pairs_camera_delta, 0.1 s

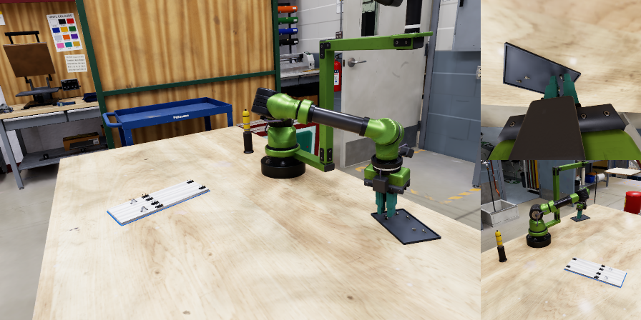R 381 129 858, 18 89 42, -71 -18 68, 14. Camera 473, -8 -94 -33

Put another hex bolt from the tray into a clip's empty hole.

position x=+1 y=+0 z=+0 rotation rx=+6.4 ry=+1.7 rz=-6.3
